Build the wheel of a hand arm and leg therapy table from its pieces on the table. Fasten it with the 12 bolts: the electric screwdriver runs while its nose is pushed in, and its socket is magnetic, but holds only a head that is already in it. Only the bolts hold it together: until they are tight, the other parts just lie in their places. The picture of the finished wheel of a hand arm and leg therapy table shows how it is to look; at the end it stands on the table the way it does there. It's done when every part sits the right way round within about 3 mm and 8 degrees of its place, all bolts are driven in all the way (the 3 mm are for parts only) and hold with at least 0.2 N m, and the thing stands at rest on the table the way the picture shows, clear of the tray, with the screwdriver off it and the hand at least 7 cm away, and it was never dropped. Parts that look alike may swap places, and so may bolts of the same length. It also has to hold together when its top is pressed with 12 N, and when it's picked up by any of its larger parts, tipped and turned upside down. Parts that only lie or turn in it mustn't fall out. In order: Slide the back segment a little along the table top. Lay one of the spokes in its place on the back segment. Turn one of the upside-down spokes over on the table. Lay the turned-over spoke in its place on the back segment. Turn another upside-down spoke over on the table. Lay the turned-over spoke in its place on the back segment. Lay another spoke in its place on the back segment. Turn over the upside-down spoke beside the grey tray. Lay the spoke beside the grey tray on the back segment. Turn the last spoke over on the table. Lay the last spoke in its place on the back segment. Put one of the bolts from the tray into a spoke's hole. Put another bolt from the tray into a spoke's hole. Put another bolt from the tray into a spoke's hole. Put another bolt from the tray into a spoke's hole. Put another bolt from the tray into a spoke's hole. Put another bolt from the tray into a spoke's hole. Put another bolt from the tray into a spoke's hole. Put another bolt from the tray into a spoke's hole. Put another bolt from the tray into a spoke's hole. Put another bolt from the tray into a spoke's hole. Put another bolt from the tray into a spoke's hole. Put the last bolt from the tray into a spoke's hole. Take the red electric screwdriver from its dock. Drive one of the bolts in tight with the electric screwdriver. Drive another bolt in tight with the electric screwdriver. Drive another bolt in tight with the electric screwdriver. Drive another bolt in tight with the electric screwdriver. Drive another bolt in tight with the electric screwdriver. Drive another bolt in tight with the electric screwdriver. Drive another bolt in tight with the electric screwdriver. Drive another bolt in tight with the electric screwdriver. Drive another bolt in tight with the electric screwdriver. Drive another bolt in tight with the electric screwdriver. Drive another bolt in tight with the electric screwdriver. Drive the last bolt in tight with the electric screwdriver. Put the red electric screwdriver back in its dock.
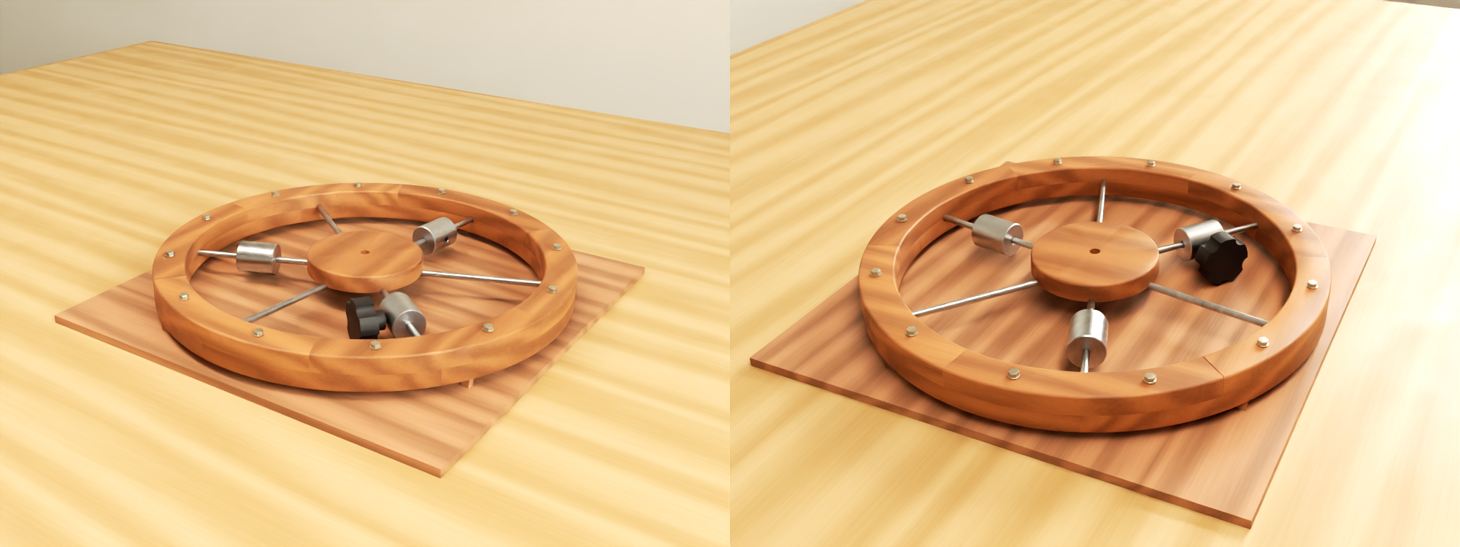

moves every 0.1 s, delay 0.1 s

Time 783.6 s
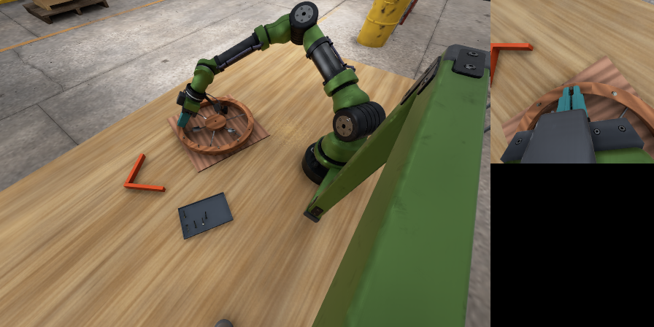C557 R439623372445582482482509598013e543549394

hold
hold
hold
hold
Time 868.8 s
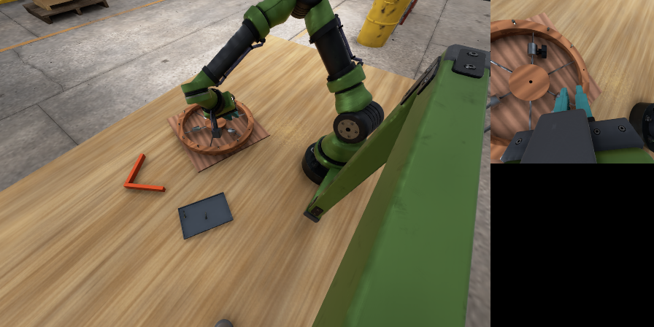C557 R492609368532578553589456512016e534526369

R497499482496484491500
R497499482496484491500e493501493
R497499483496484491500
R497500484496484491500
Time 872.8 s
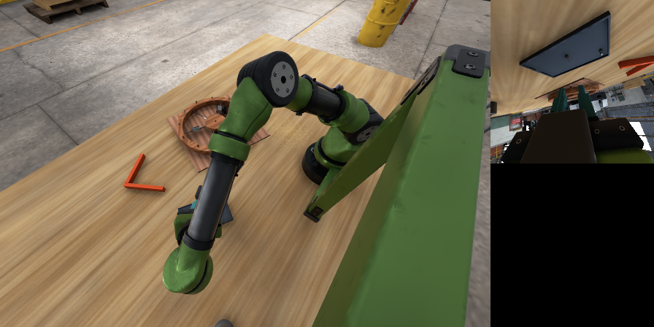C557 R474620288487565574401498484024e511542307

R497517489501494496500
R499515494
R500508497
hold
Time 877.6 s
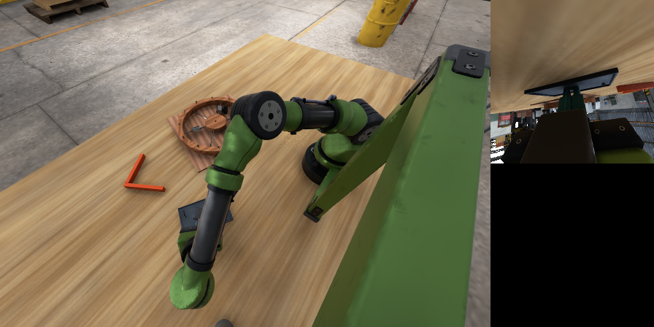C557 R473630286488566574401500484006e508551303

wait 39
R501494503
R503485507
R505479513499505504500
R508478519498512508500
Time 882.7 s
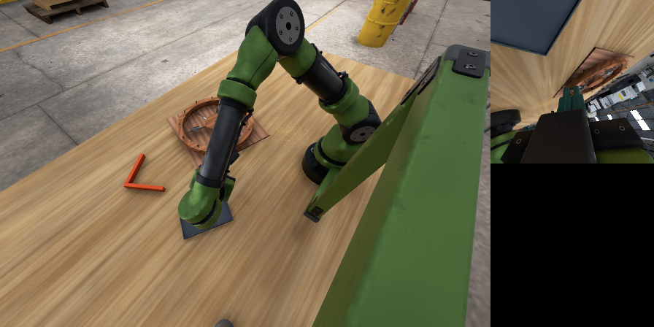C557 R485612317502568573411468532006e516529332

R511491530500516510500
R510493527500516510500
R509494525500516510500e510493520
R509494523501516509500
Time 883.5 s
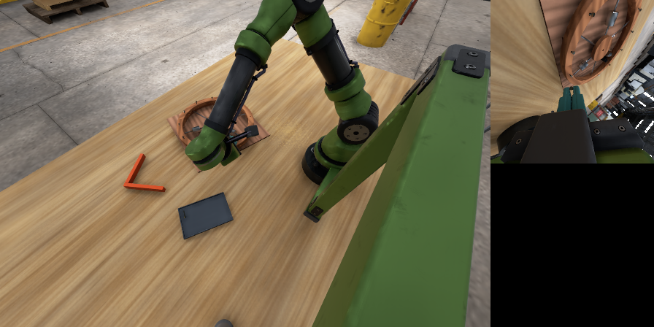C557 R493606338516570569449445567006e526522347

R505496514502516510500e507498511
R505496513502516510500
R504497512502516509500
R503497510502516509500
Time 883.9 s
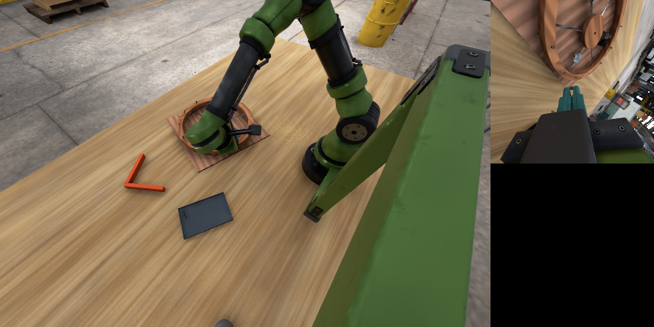C557 R495604344522571567476438574006e529521351

R503497510503516510500
R503498510503516510500
R503499510503516509500
R503499511503516509500e503501509
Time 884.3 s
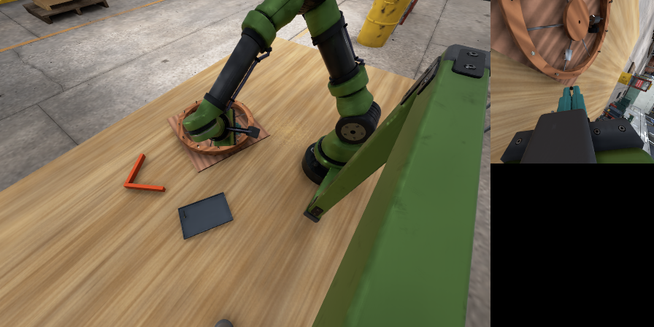C557 R497604348528572564503433574006e531520353

R503499511503516509500
R503500510504517509500
R503500510504517509500
R504501510504516509500
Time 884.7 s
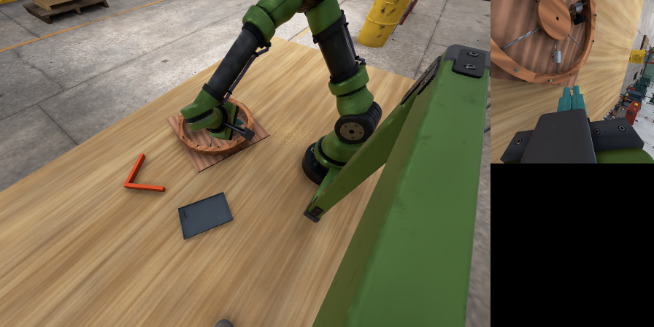C557 R498603353534573560531431566006e532520357

R503501511504516509500
R503501511504516509500
R502501511504516508500e503502509
R502502511505516508500
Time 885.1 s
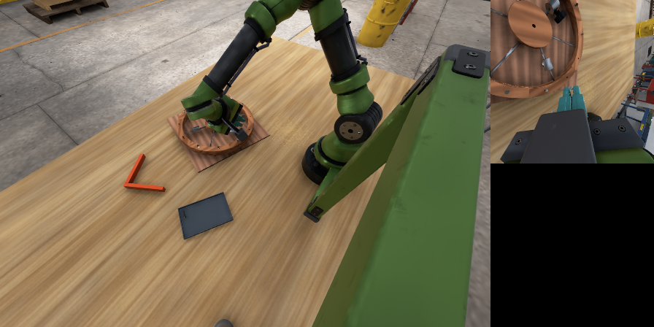C557 R499604358538574556554433551006e534520360

R503503511505516508500
R504503511505516508500
R503503511505516508500
R502503511505517508500
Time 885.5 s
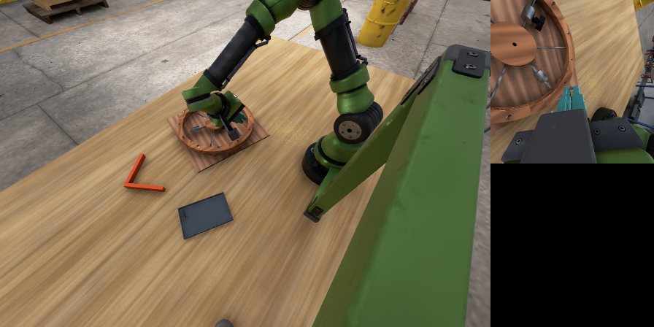C557 R500605363543575551574439527006e535521363

R502503511505517508500e503504510
R502503511505516508500
R502503511506516507500
R503503511506517507500
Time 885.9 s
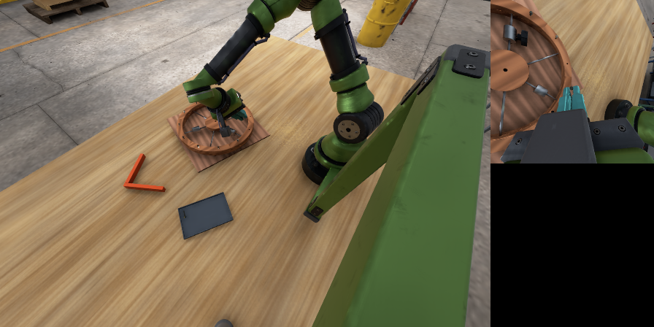C557 R501607367546576547584446506006e536522366

R503504511506517507500
R502504511506516507500
R502503510506516507500
R503503509506516507500e503504509
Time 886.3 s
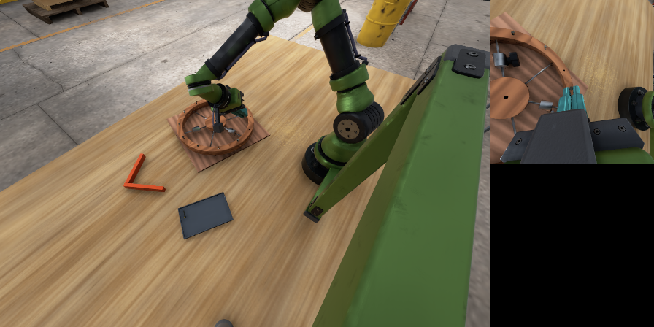C557 R503608372549577541587457476006e537523368

R502503509506517506500
R501503509506517506500
R502503509506517506500
R502502508506516506500
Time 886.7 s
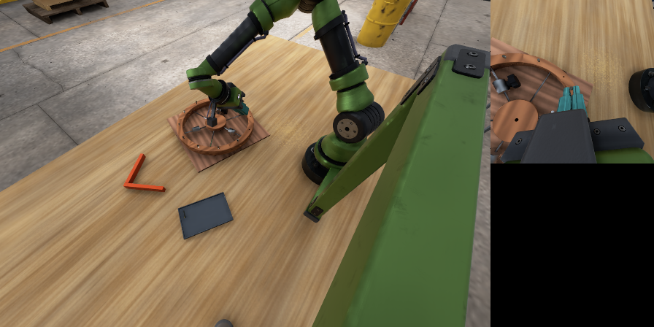C557 R503609376552578535581468451006e538525372

R502501507506516506500
R503500507507517506500
R503500507507517505500
R502501507506517505500e503504507
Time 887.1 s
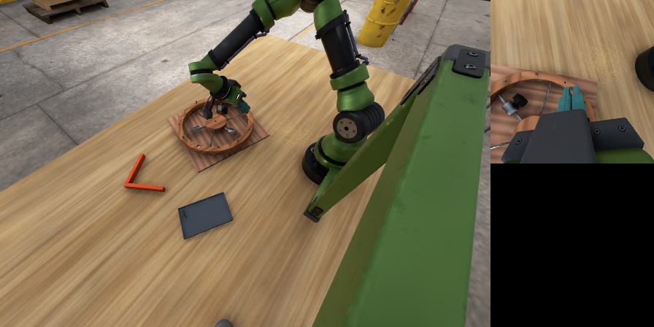C557 R504610379553579529568481429006e540525373

R501502506506517505500
R501502505507517505500
R502502506507517504500
R502502506507517504500
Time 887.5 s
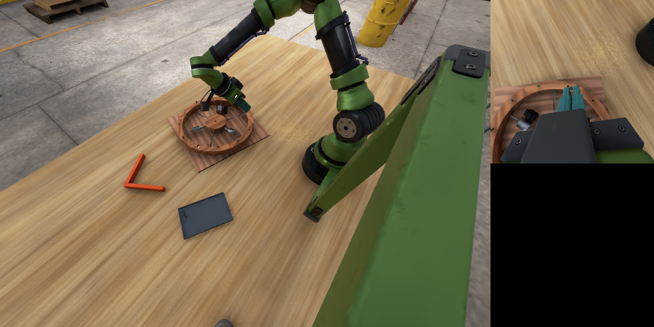C557 R505611382555580523548493412006e541526376

R502503505507517504500
R502505505507517504500e503505507
R502508506506516504500
R502510506506515503500
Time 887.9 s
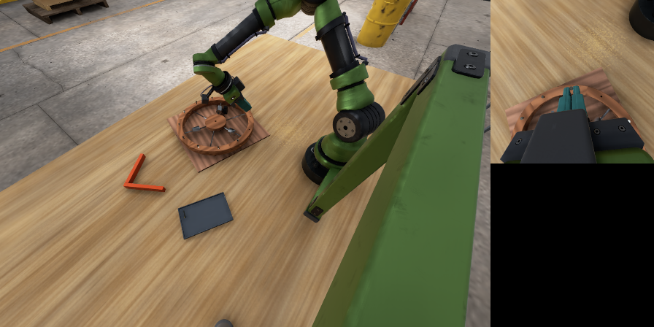C557 R506613384555581518527503404006e542528378

R501514504504510502500
R500516502
R500511501
hold
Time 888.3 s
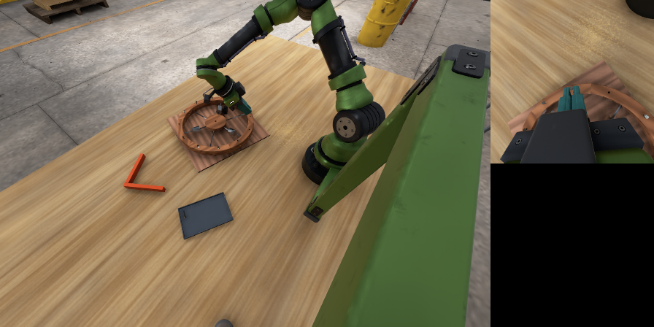C557 R506618385555582516518507402006e541531381

hold
hold
hold
R500500500
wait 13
R500502500
R500506500
R500510500501500500500e494500496
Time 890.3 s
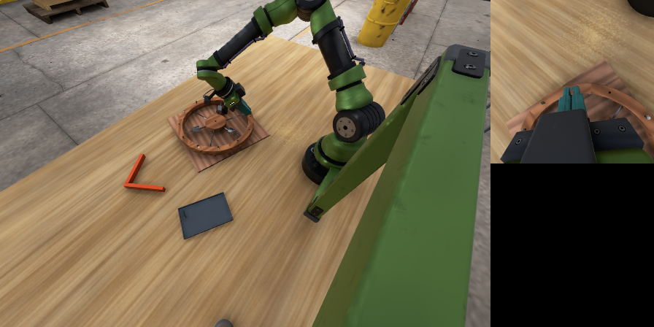C557 R506619385555582516518507402006e540532381

R500508500
R500503500
hold
hold
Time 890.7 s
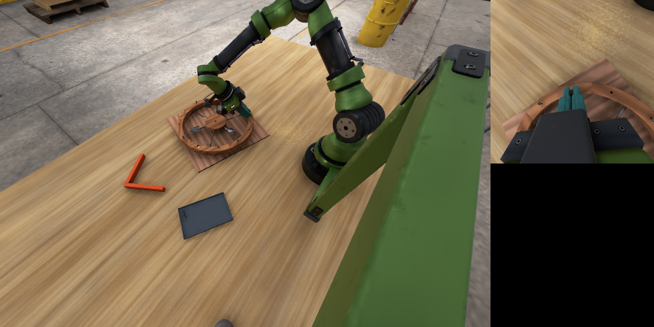C557 R506622385555582517518508402006e539532380

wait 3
R500501500
R500502500
R500502500
R500502500
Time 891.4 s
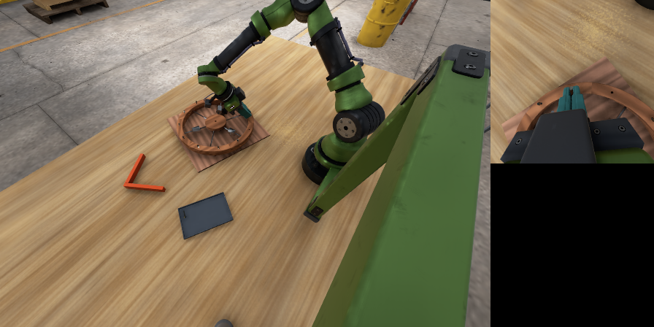C557 R506622385555582517518508402006e539532380

R500502500
R500502500500500500514
R500502500500500500507
hold
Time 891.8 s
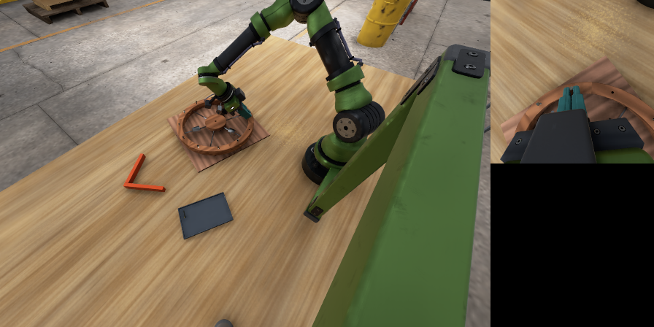C557 R506623385555582517518508402016e539532380

hold
hold
hold
hold
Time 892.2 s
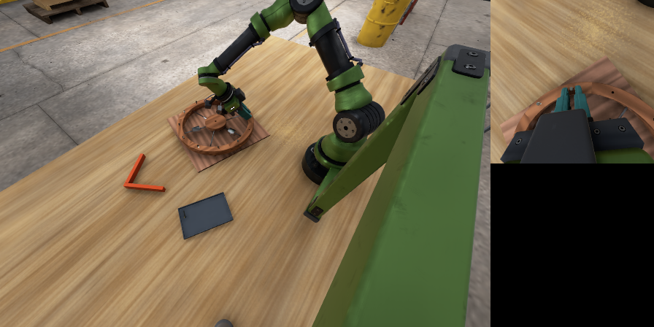C557 R506623385555582517518508402013e539532380

hold
hold
hold
hold
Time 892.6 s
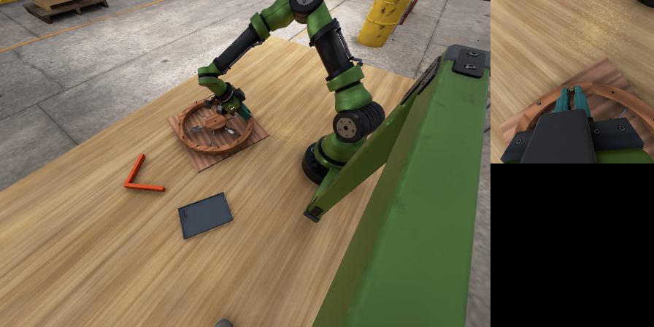C557 R506623385555582517518508402013e539532380

hold
hold
hold
hold
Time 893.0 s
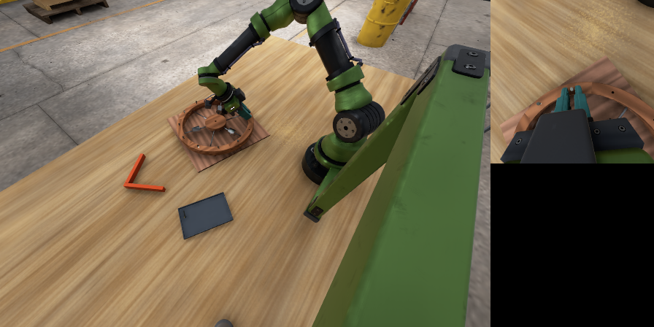C557 R506623385555582517518508402013e539532380

hold
hold
hold
hold
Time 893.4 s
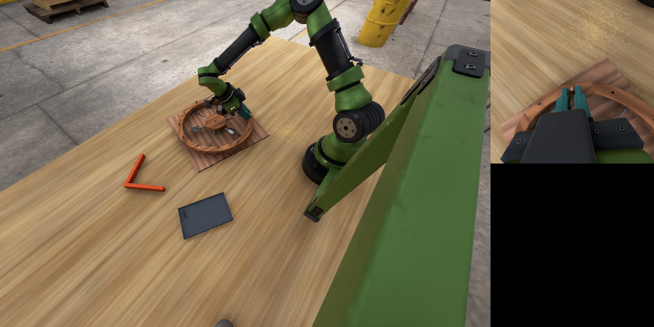C557 R506623385555582517518508402013e539532380

hold
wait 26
R499494499500499500500
R498486497499498500500
R497483493497493499500
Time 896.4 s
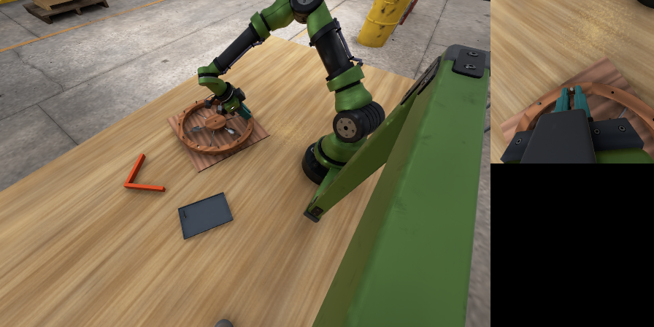C557 R506621385555582517520508402013e539531379

R496485489495487498505
R494488487494483497500
R493491486494483497503
R493493485494483497500
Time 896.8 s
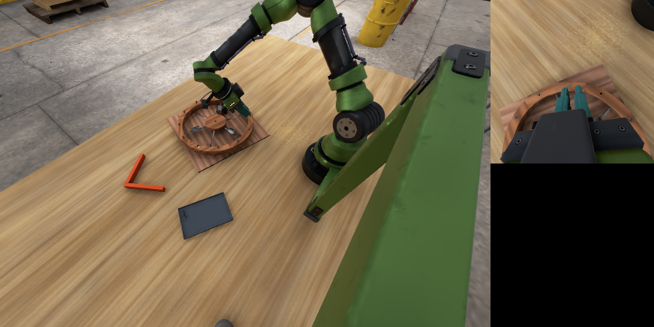C557 R504615380554581522539500408013e538527374

R493494484494483496500
R494495485494483496500
R494495486493483496500e496499495
R494496486494483496500
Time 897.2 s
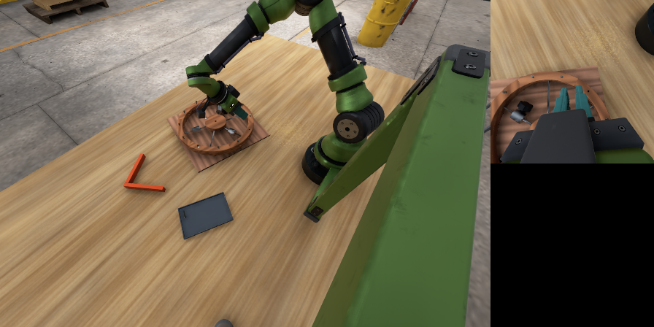C557 R501613374551581528561489421016e536526371

R494498486494483496500
R494498486494483496500
R493498486494483496503
R493498487494483495500
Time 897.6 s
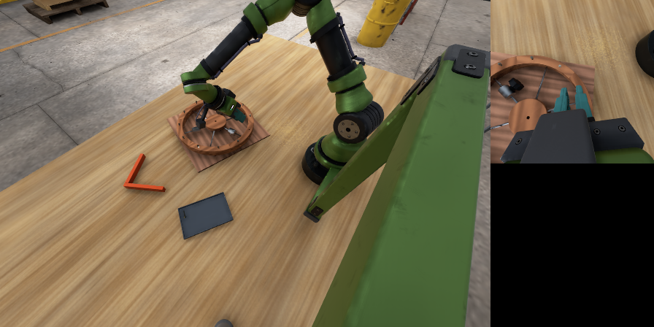C557 R498611367548581535579477444016e534525368

R494497487495483495504
R494497488495483495500e494501495
R493498488495483495500
R493499488495484494500
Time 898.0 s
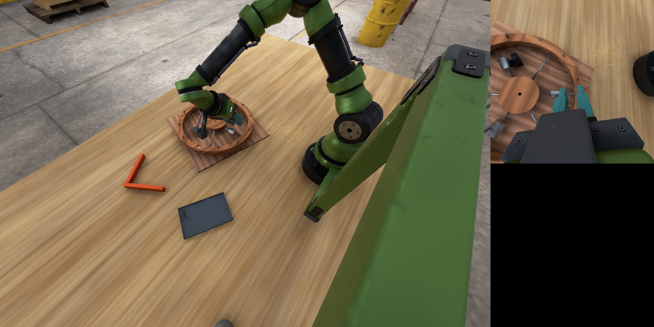C557 R495610362545580540588468465020e531525365

R493498488495484494500
R493498488495483494500
R494498487495483494506
R494499487495483494500
